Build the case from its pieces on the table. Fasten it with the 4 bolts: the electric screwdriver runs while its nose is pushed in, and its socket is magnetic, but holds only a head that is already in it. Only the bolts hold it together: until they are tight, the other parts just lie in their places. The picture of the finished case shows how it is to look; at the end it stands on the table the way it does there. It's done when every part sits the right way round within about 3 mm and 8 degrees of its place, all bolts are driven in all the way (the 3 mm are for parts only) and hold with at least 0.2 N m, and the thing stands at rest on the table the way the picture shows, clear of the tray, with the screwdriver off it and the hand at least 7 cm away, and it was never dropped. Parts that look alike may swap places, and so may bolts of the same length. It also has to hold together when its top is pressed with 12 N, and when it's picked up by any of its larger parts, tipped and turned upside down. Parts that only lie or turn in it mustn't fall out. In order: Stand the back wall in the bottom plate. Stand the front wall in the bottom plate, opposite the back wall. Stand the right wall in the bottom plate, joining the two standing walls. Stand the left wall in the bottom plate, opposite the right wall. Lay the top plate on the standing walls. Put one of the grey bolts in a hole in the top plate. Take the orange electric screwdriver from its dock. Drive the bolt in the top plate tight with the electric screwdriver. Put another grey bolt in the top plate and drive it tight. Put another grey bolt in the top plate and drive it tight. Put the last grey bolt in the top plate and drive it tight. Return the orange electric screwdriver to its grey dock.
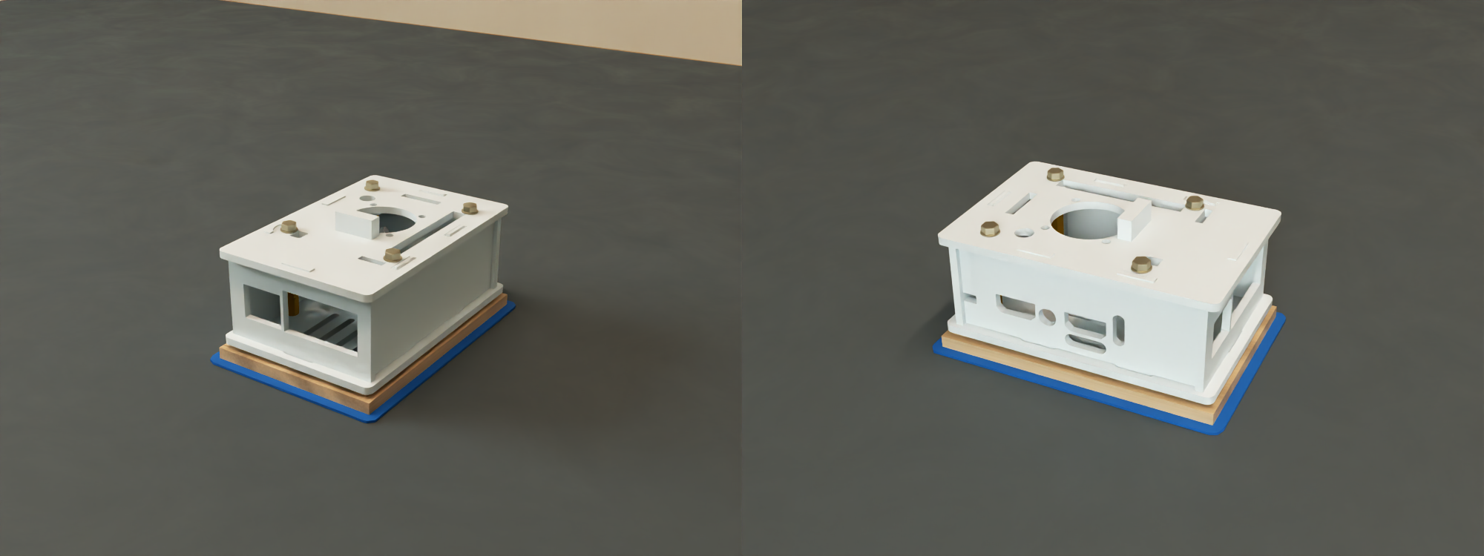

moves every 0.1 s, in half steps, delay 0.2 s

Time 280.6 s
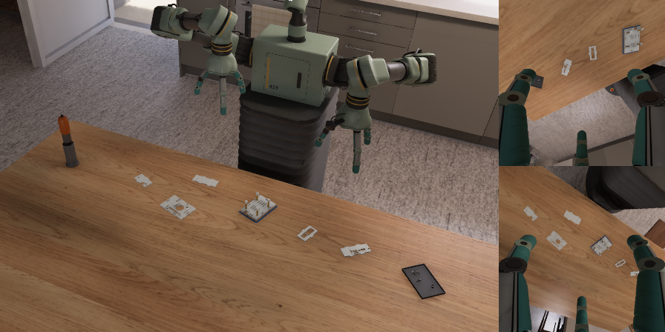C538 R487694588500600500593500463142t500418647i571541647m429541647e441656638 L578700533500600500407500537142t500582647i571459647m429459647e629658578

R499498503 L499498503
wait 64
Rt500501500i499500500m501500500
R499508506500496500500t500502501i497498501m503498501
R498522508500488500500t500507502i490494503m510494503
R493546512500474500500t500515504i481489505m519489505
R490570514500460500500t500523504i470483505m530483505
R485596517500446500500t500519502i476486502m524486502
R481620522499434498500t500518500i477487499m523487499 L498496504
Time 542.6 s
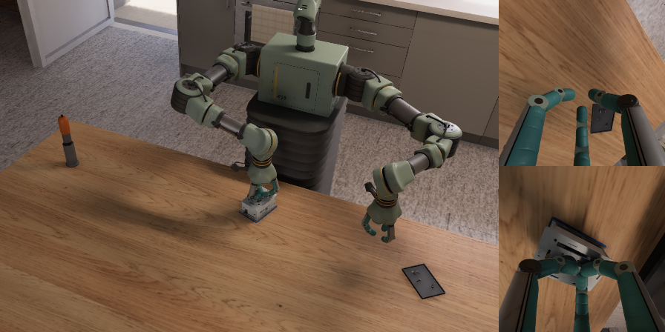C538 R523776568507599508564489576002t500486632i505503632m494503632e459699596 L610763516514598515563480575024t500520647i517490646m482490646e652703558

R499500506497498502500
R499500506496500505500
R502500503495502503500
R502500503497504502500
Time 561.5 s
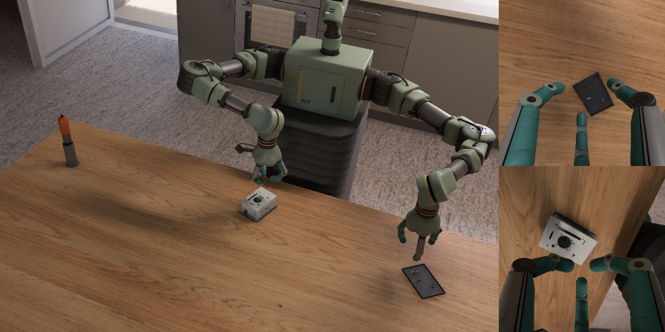C538 R523760572503600503564495576026t500479632i518510632m482510632e462686606 L634763504508599509596490526067t500551651i532481650m468481650e675702553

R367482564498500501500 L516506463493594512500t500488495i492504495m508504495
R369482563 L512516465494580509500t500508498i509495493m491495493
R372482564497500502500 L512530468495564506500t500511495i517490498m483490498
R372484561e449494624 L509536474495544503500t500506493i513493496m487493496
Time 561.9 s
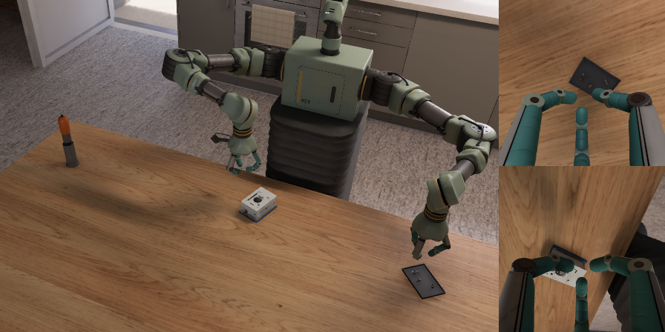C538 R500758582503600502565497576026t500479632i518510632m482510632e446684629 L637763497502600503595499470022t500524641i514492639m486492639e675702554

R371486559498500504500 L510538479497528502500t500504498i511494503m489494503
R374488557 L510532486t500503502
R379488554 L508524490
R395490548499500503500 L505514494498502501500
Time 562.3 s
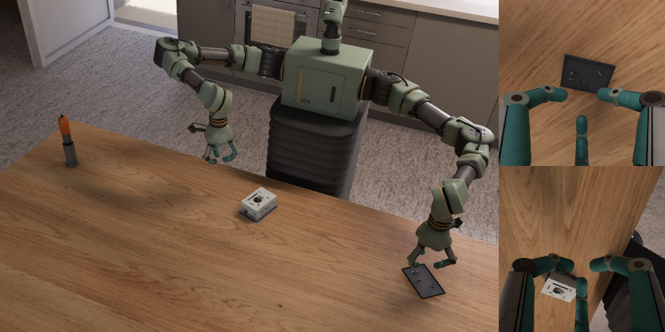C538 R483756589502600501565499576026t500479632i518510632m482510632e439684644 L638768493500600501586500449049t500533636i528484635m472484635e674703553

R415490539
R438492530 Lt500500499
R460494523 L500498500
R476494514
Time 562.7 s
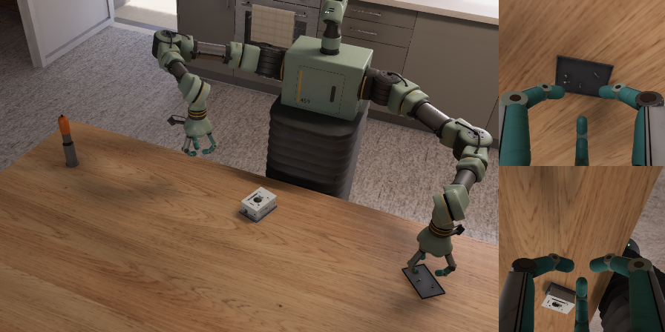C538 R465754597500600500565500576026t500479632i518510632m482510632e435686662 L639771491500600500584500446056t500536639i532482638m469482638e674705553

hold
hold
hold
hold
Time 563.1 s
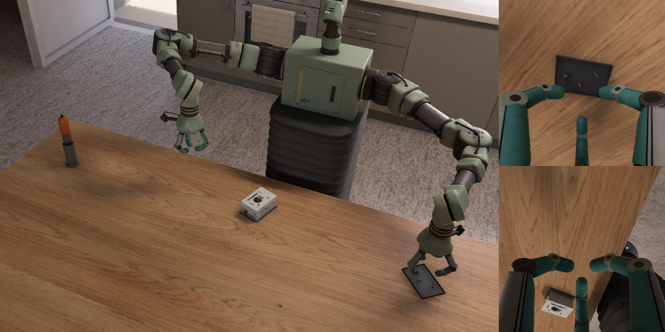C538 R461754599500600500565500576026t500479632i518510632m482510632e435686665 L639772491500600500585500447057t500536638i532482638m469482638e673705553

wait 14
Li499501498m501501498
L503502501500492500500t500498499i498501499m501501499
L509510499500478500500t500495498i495503498m505503498
L517522493500458500500t500490496i489506496m511506496
L525532487500436500500t500487494i483509492m517510492
